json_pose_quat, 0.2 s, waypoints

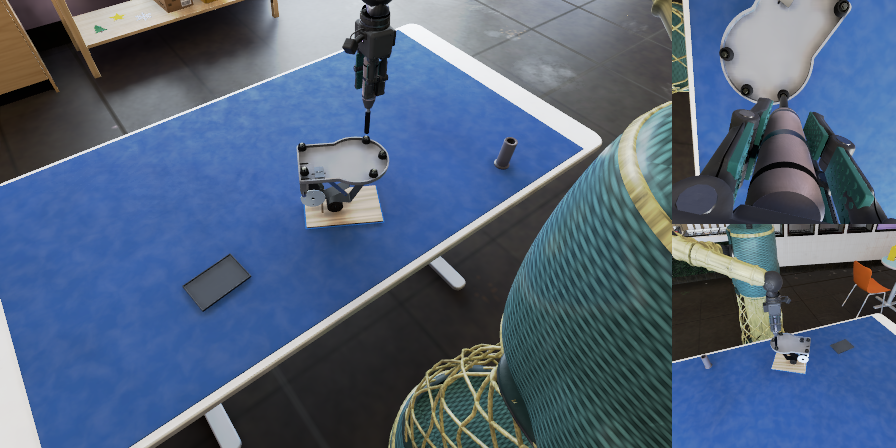R 729 79 367, -1 1 -100, 100 0 -1, 34. Base. Camera -41 544 981, 55 -27 -79, -44 -90 0
{"arm": {"position": [0.729, 0.079, 0.367], "rotation": [0.005, -0.706, -0.708, 0.000], "gripper": 0.034}, "base": [0.000, 0.000, 0.000]}

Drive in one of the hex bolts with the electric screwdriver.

{"arm": {"position": [0.729, 0.079, 0.366], "rotation": [0.001, -0.706, -0.708, -0.002], "gripper": 0.000}, "base": [0.000, 0.000, -0.001]}
